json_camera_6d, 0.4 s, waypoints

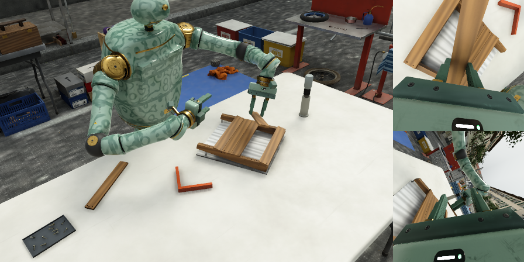R 43 -113 1306, 59 -49 64, 8 -75 -65, 56. L 256 -78 1388, -20 95 24, -98 -20 -4, 38. Base. Camera 893, -6 -82 -57
{"right": {"position": [0.043, -0.113, 1.306], "rotation": [-0.803, -0.438, 0.405, 0.082, -0.754, -0.652], "gripper": 0.056}, "left": {"position": [0.256, -0.078, 1.388], "rotation": [-0.010, 0.242, -0.970, -0.980, -0.198, -0.039], "gripper": 0.038}, "base": [0.000, 0.000, 0.000]}

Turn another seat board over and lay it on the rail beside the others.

{"right": {"position": [0.042, -0.113, 1.306], "rotation": [-0.803, -0.438, 0.404, 0.083, -0.754, -0.652], "gripper": 0.056}, "left": {"position": [0.278, -0.042, 1.417], "rotation": [-0.388, 0.478, -0.789, -0.922, -0.189, 0.339], "gripper": 0.030}, "base": [0.000, 0.000, 0.000]}
